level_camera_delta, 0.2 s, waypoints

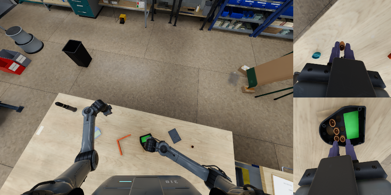R 29 888 -56, 0 100 0, -29 0 96, 21. L -334 879 199, 0 100 0, 50 0 -86, 16. Base. Head 0 69. Camera 970, 0 93 36, 100 0 0

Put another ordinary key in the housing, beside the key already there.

R505499507500500499500 L521499485499498500493 B500500500 E503500
